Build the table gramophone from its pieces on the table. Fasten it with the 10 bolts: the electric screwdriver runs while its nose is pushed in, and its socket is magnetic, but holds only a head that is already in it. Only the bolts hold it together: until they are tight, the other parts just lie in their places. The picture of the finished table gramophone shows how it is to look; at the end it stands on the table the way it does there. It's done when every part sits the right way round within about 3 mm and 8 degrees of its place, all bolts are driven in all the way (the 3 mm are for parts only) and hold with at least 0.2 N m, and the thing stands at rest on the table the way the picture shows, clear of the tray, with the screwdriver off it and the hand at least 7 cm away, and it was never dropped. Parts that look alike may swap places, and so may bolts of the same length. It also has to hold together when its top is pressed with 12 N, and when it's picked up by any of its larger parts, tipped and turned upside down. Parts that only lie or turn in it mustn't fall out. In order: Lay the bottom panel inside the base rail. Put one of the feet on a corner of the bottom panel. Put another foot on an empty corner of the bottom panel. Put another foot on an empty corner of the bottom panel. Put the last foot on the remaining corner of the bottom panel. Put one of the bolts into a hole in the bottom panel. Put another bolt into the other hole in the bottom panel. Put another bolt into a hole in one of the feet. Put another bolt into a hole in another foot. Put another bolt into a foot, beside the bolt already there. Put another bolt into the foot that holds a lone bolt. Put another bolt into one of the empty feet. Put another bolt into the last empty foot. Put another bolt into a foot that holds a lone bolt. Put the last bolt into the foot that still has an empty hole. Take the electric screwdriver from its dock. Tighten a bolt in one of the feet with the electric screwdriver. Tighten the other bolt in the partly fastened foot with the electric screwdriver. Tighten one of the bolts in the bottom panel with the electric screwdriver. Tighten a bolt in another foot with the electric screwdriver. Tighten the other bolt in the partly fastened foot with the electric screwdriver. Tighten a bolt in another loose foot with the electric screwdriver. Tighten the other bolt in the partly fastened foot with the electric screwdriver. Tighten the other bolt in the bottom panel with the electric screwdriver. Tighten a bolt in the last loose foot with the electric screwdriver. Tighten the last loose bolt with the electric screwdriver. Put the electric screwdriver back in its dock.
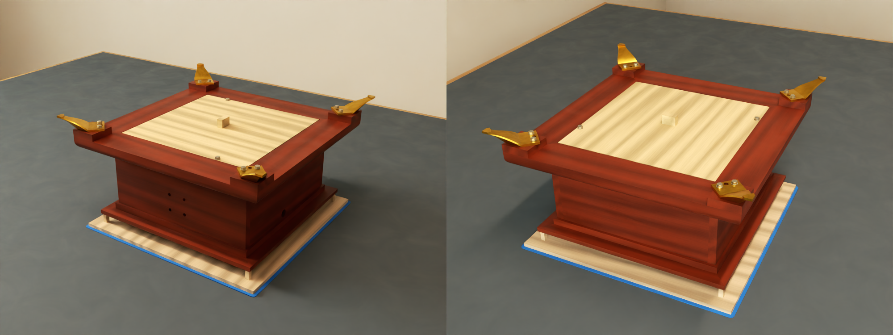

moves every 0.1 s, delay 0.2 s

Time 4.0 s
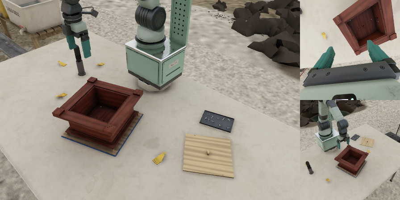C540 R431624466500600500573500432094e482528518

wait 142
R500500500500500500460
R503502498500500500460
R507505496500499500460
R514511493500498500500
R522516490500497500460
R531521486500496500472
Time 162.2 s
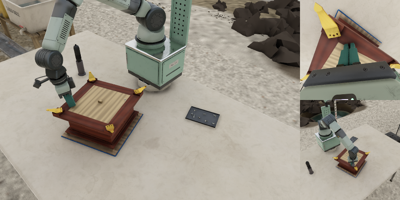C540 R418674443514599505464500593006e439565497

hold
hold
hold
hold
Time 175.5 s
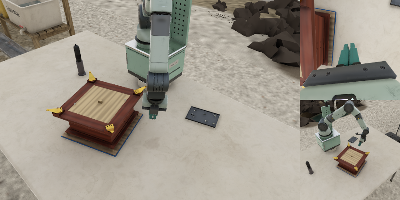C540 R497678428494598516599508488006e507557469

R456482477484510501500
R456481477482511502500
R459482478481511503500
R463486482483510503500
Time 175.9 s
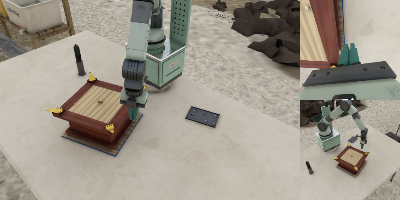C540 R481672419494600496596505474006e498551474

R471493487486508502500
R483499492491505501500
R493502496496502501500
R499503499
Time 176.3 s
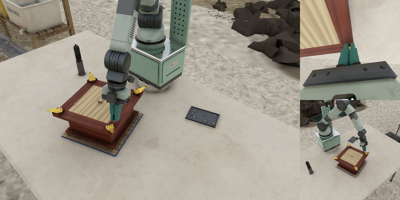C540 R466667412489596474592500461006e492549477

hold
hold
hold
hold
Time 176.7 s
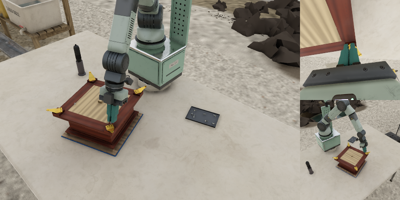C540 R466667412488595472592500460006e492549477

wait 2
R500502500
R501504501
R501505501
R500504500
R500504500
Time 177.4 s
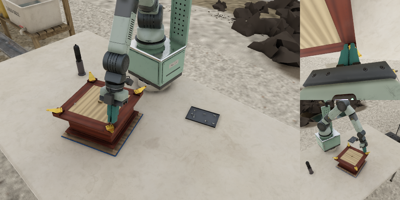C540 R466669412488595472592500460006e492550476

R500503500
R500503500
R500504500
R501504500
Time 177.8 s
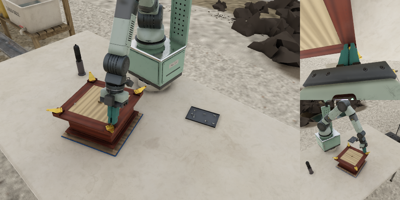C540 R466670412488595472592500460006e491551476

hold
hold
hold
hold
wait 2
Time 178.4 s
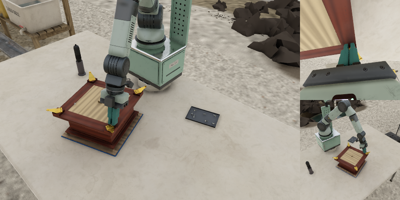C540 R466671412488595472592500460006e491551475

hold
hold
hold
hold
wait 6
